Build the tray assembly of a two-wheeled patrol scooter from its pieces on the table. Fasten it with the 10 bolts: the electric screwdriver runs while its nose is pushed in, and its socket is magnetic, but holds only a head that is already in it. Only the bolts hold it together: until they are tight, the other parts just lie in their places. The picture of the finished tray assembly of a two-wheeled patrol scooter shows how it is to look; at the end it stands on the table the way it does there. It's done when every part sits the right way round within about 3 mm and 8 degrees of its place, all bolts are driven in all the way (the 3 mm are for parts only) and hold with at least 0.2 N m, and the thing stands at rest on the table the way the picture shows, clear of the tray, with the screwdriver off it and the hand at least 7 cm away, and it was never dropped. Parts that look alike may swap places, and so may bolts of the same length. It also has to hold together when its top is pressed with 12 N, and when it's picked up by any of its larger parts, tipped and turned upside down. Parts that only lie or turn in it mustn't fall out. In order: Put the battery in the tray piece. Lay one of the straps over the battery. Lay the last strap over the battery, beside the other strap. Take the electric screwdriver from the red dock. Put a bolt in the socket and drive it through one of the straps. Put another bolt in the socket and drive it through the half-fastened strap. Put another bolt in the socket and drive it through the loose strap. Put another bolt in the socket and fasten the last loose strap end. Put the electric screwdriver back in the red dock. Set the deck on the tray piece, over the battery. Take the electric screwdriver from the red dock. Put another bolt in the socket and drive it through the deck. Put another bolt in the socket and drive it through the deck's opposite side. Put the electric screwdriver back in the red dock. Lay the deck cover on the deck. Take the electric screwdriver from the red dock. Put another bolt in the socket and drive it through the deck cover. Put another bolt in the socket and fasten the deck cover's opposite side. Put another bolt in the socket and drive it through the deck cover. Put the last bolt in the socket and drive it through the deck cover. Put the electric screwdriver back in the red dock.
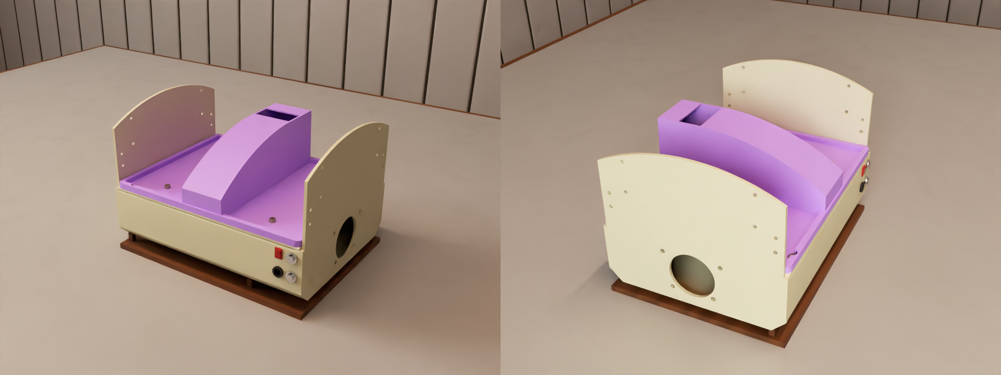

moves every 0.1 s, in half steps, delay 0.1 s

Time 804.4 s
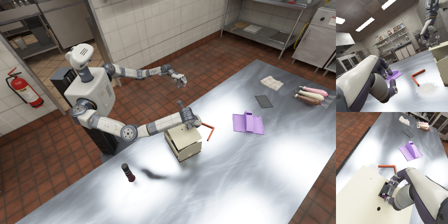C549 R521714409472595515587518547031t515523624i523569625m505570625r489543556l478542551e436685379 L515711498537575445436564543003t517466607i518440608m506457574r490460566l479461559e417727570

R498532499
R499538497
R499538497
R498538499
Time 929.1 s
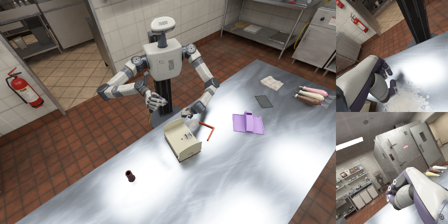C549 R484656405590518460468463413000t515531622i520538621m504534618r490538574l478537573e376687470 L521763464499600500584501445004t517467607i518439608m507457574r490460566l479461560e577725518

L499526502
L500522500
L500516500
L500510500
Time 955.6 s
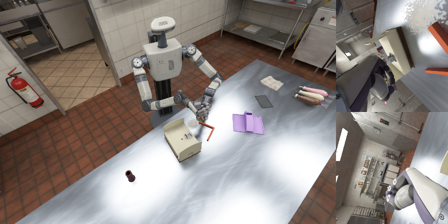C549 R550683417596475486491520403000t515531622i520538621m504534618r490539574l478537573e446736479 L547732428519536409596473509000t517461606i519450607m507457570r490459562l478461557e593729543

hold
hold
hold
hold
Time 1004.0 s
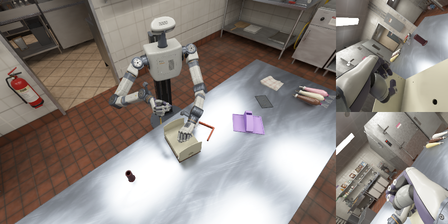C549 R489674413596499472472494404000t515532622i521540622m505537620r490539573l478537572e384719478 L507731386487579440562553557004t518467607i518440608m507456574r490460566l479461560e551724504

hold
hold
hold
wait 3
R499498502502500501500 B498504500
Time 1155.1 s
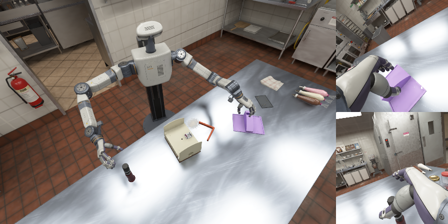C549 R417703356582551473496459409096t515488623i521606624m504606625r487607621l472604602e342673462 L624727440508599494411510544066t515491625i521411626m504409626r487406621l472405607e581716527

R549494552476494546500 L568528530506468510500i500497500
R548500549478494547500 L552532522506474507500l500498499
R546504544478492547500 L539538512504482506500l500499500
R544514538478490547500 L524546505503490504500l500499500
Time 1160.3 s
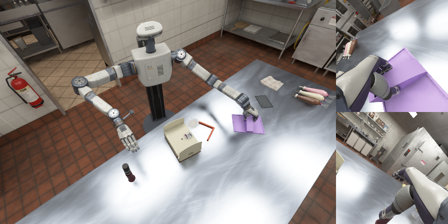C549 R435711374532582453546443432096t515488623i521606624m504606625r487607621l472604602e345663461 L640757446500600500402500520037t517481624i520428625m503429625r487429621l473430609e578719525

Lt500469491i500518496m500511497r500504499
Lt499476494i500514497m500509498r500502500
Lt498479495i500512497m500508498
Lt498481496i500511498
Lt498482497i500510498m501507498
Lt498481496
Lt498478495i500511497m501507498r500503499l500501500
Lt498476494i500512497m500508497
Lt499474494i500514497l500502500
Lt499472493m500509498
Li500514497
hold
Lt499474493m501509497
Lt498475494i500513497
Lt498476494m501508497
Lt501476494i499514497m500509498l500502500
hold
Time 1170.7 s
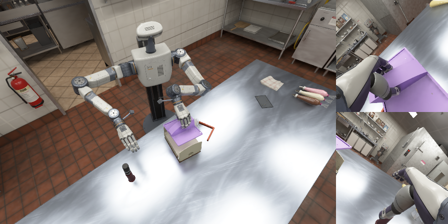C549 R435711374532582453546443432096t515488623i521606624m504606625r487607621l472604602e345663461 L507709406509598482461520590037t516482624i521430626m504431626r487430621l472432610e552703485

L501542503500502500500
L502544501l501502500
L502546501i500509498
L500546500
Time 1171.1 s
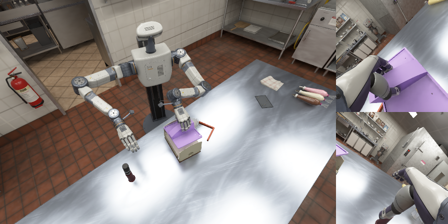C549 R435711374532582453546443432096t515488623i521606624m504606625r487607621l472604602e345663461 L507718406508598482462520590037t516482624i521430626m504431626r487430621l472433610e553708488

L499544502
L499534502e502510510
L499526502
L499518502
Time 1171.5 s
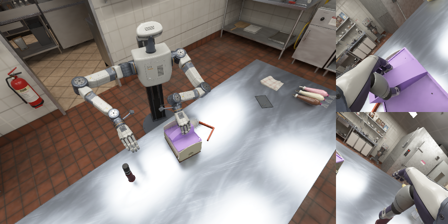C549 R435711374532582453546443432096t515488623i521606624m504606625r487607621l472604602e345663461 L507727406508598482462520590037t516482624i521430626m504431626r487430621l472433610e553712490

L502512501
L500504500m500507497
R500500500 L500500500
hold
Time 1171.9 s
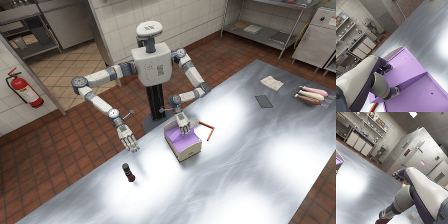C549 R435711374532582453546443432096t515488623i521606624m504606625r487607621l472604602e345663461 L507730406508598482462520590037t516482624i521430626m504431626r487430621l472433610e553713491

Lt499480496i500510498
Lt499478496
hold
Lt499479496
Ll500501499
Lt499480496
L500500500t499481496i500509498
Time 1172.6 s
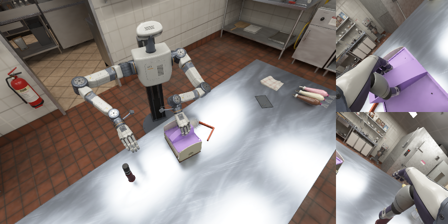C549 R435711374532582453546443432096t515488623i521606624m504606625r487607621l472604602e345663461 L507730406508598482462520590037t516482625i521430626m504431625r487430621l472433610e553713491

Lt499482496m500507498l500500501
hold
hold
Lr500501500l500502499
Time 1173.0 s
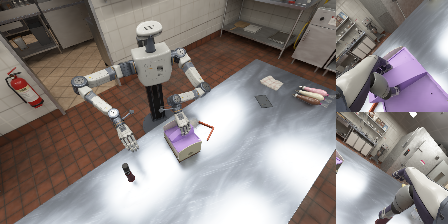C549 R435711374532582453546443432096t515488623i521606624m504606625r487607621l472604602e345663461 L507730406508598482462520590037t515483625i521430626m504431625r487430621l472432610e553713491

Lt499480496l500503499
Lt500479496i500510498
Ll500501500
Lt499480496
hold
Li500509498
hold
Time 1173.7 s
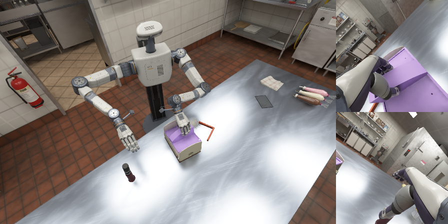C549 R435711374532582453546443432096t515488623i521606624m504606625r487607621l472604602e345663461 L507730406508598482462520590037t516483624i522430626m504431625r487430622l472432610e553713491

Lt500481496
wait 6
Lt500480496
Ll501501500
hold
hold
hold
Li499509498m501507498
Lt500481496
Ll500501500
hold
Lt500480496
hold
L500500500
L501502498504500502500
L502504496505498503500
L501506494507498503500
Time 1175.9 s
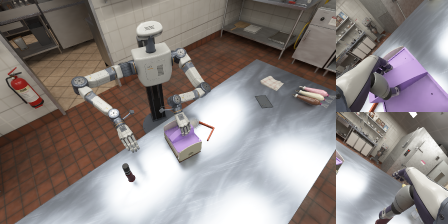C549 R435711374532582453546443432096t515488623i521606624m504606625r487607621l472604602e345663461 L507730406508598483462518591037t516482624i521430626m504431626r487430622l472432610e553713491

L500508496510500502500t500481496
L500508496510500502500
L500508496509500504500
L500508496508500506500
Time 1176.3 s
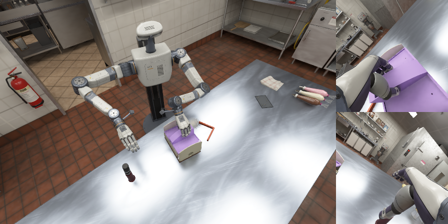C549 R435711374532582453546443432096t515488623i521606624m504606625r487607621l472604602e345663461 L507732405506599489461512591037t516482624i521430626m504431626r487430622l472432610e551713490

L503508495509500504500
L502510496509500504500
L502508496509500504500
L502508496507500503500
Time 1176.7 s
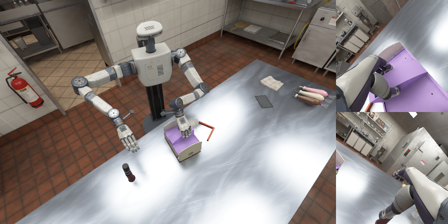C549 R435711374532582453546443432096t515488623i521606624m504606625r487607621l472604602e345663461 L508734405502600496460505592037t516482624i521430626m504431626r487430622l472432610e550712489

L502504496505500503500
L502502496l500501500
hold
hold
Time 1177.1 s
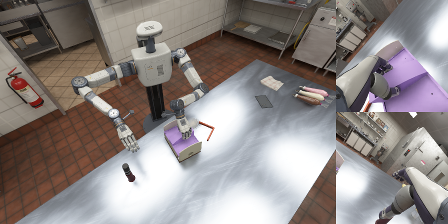C549 R435711374532582453546443432096t515488623i521606624m504606625r487607621l472604602e345663461 L508735404500600500460500592037t516482624i521430626m504431626r487430622l472432610e549712488

Ll500502500
hold
hold
Lt500480496
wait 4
Lt500481496
hold
hold
hold
Ll500502499
hold
hold
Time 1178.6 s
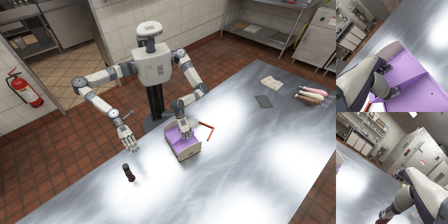C549 R435711374532582453546443432096t515488623i521606624m504606625r487607621l472604602e345663461 L508735404500600500460500592037t516483624i521430626m504431626r487430622l472433610e549712488

Lt500480496l500501500
hold
hold
hold
hold
Ll501501500
hold
hold
Lt500481496l500501500
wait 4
L500500500502500501500
hold
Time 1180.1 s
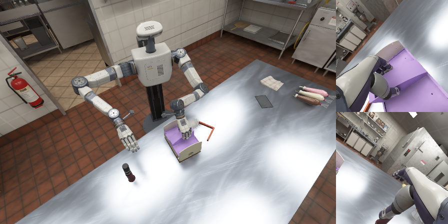C549 R435711374532582453546443432096t515488623i521606624m504606625r487607621l472604602e345663461 L508735404500600501460499592037t516482624i521430626m504431626r487430622l472432610e549712488

L499500502
L501502503
L502506501
L502506501
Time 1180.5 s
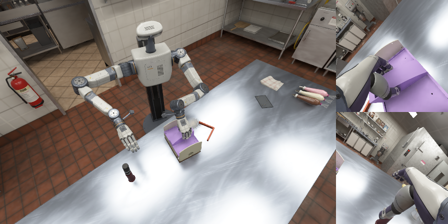C549 R435711374532582453546443432096t515488623i521606624m504606625r487607621l472604602e345663461 L508736404500600501460499592037t516482624i521430626m504431626r487430622l472432610e549712488

L500506500
L500506500
L502504501
L502502501
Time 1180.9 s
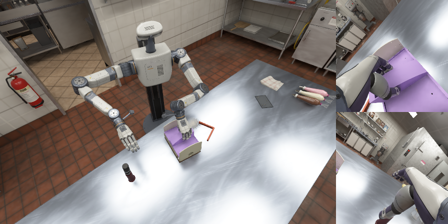C549 R435711374532582453546443432096t515488623i521606624m504606625r487607621l472604602e345663461 L508737404500600501460499592037t516482624i521430626m504431626r487430622l472432610e549713489

Lt501480496
hold
hold
Lr500502500
L500500500
hold
Lm500506498
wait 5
Lt500480496
hold
hold
Lr500502499
hold
hold
hold
Lr500501500
hold
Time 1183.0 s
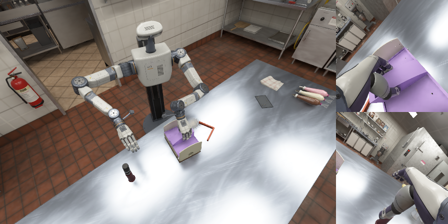C549 R435711374532582453546443432096t515488623i521606624m504606625r487607621l472604602e345663461 L508738404500600501460499592037t516482624i521430626m504431626r487430621l472432610e549713489

hold
Li500510498
hold
Ll499501500
Lt500481496
Li500509498
Ll500502500
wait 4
Ll501502499
hold
Lr500502500
Ll500501500
Ll500500501
hold
Lr501502499l500501500
Ll500503499
hold
Lt499480496l500502500
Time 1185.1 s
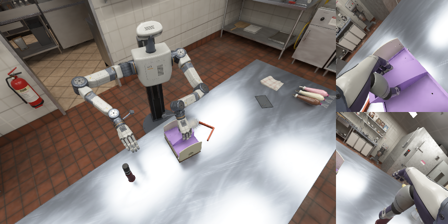C549 R435711374532582453546443432096t515488623i521606624m504606625r487607621l472604602e345663461 L508738404500600501460499592037t516483624i522430626m504431626r487430622l473432610e549713489

Lr500501500l501501500
Li500510498
hold
hold
Ll500501500
hold
Lt499481496
hold
hold
hold
hold
hold
Lt500481496
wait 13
L498500499
hold
L499500497
hold
L500500500
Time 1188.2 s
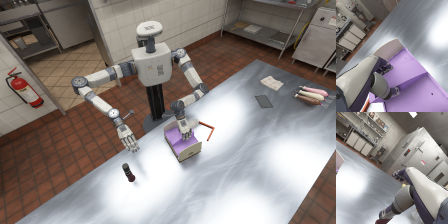C549 R435711374532582453546443432096t515488623i521606624m504606625r487607621l472604602e345663461 L508738404500600501460499592037t516483624i522430626m504431625r487430621l472432610e549713489

Lt500480496r500502499
hold
hold
Lr500501500
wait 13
Lm500505499
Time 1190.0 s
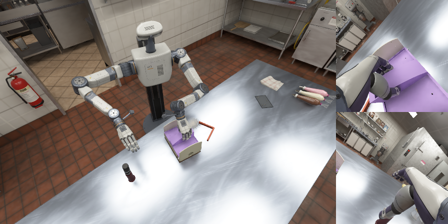C549 R435711374532582453546443432096t515488623i521606624m504606625r487607621l472604602e345663461 L508738404500600501460499592037t516483624i522430626m504431626r487430621l472432610e549713489

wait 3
Lt501481496
Li499509498
hold
Lt500482497
Ll501502499
hold
Ll501501500
Ll501500500
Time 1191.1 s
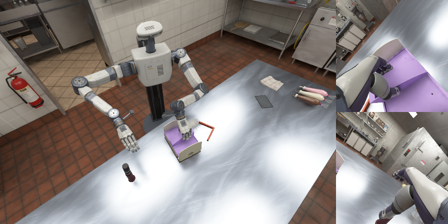C549 R435711374532582453546443432096t515488623i521606624m504606625r487607621l472604602e345663461 L508738404500600501460499592037t516483624i521430626m504431626r487430622l473432610e549713489

hold
Ll500500499
Ll499500500
hold
Ll500499500
Ll500501500
hold
Ll500501500
hold
Ll500501500
hold
hold
hold
hold
hold
hold
hold
hold
Ll501501500
hold
hold
hold
hold
hold
Ll500501500
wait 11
L502500501m500506498
hold
hold
hold
L502502501
hold
hold
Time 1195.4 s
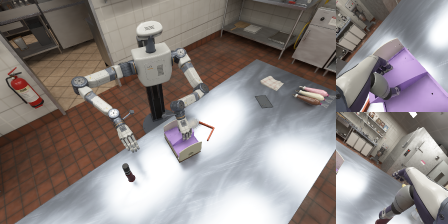C549 R435711374532582453546443432096t515488623i521606624m504606625r487607621l472604602e345663461 L508738404500600501460499592037t516483625i521430626m504431626r487430622l473432609e549713489

hold
Ll500501500
Lt500481496
hold
hold
hold
hold
hold
hold
hold
hold
hold
hold
hold
hold
hold
hold
hold
hold
hold
hold
L501500498
hold
L498500499
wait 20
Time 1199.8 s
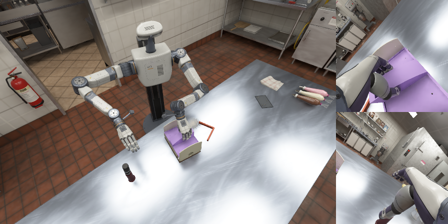C549 R435711374532582453546443432096t515488623i521606624m504606625r487607621l472604602e345663461 L508738404500600501460499592037t516483624i521430626m504431626r487430622l473432610e549713489

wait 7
Lt500482497
L500502500t500491499i500504499m500503499r500501500
Lt500501500i500499500m500499500r500499500l500499500
Lt500502500i500497500m500497500r500497500l500497500
Lt500504500i500496500m500496500r500495500l500495500
Lt500510500i500487500m500486500r500487500l500483500
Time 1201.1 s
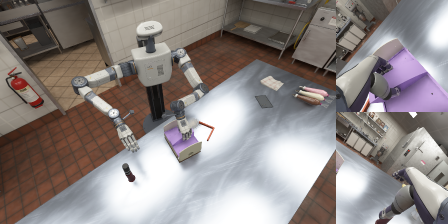C549 R435711374532582453546443432096t515488623i521606624m504606625r487607621l472604602e345663461 L508738404500600501460499592041t516485625i521428626m504429626r487429622l473431610e549713489

Lt500518500i500480500m500480500r500483501l499478499
Lt499512499m500483499r500484500l500483498
Lt499505499i500491499r500490500
Ll500496499
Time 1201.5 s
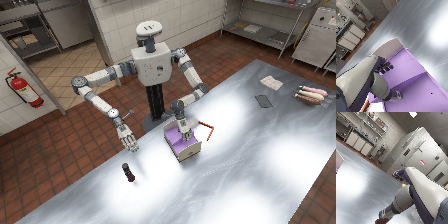C549 R435711374532582453546443432096t515488623i521606624m504606625r487607621l472604602e345663461 L508738404500600501460499592074t516500625i521409626m504411626r487412622l472410609e549713489

Lt500499500
hold
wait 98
L500496500
L499490502
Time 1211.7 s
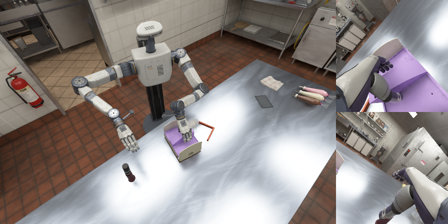C549 R435711374532582453546443432096t515488623i521606624m504606625r487607621l472604602e345663461 L508738404500600501460499592076t515499624i521407625m504408625r487407622l472407608e549713489

L499480502
L499470502
L504454502e508474488
L508438502498502499500
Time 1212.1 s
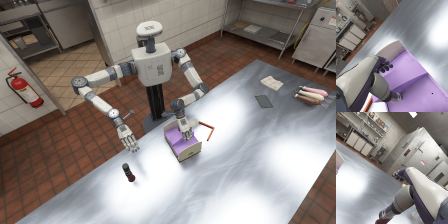C549 R435711374532582453546443432096t515488623i521606624m504606625r487607621l472604602e345663461 L508734404500600501460499592076t515499624i521407625m504408625r487407622l472407608e549712488

L519432507494504499500
L529432509488506497500
L544438514482510496500
L560442517478512496500
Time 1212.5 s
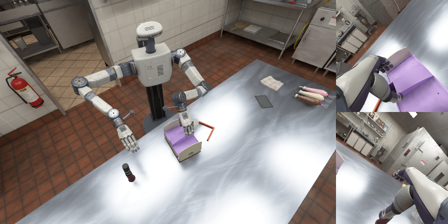C549 R435711374532582453546443432096t515488623i521606624m504606625r487607621l472604602e345663461 L512720405501600496463504593076t515499624i521407625m504408625r487407622l472407608e553706487

L573448519474514494500
L580448518470516493500
L580450518470518493500e572496572
L582452519470518493500
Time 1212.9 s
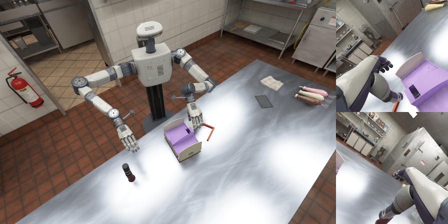C549 R435711374532582453546443432096t515488623i521606624m504606625r487607621l472604602e345663461 L527708408504597476473524593076t515499624i521407625m504408625r487407622l472407608e568705498

L577454519470516493500i500501500
L573456519469516494500
L565462517474514494500
L555470515480510495500
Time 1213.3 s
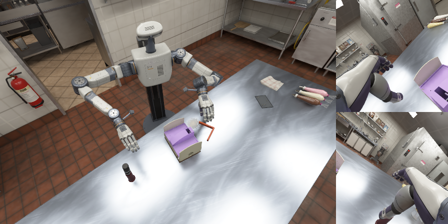C549 R435711374532582453546443432096t515488623i521606624m504606625r487607621l472604602e345663461 L544697411505589454487546588076t515499624i521408625m504408625r487407622l472407608e581705515

L540478510486508498500
L524486505490506498500
L512494503494502499500
hold
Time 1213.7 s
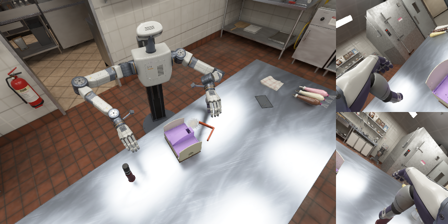C549 R435711374532582453546443432096t515488623i521606624m504606625r487607621l472604602e345663461 L553691413504583444494556583076t515499624i521408625m504408625r487407622l472407608e586704525

L500500500500500500500
hold
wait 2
B501498498
B503493490
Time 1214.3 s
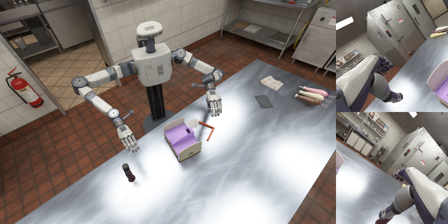C549 R435711374532582453546443432096t515488623i521606624m504606625r487607621l472604602e345663461 L553691414504582443495557582076t515499624i521408625m504408625r487407622l472407608e586704525

B505485478
B509475465
B514467454
B518461444
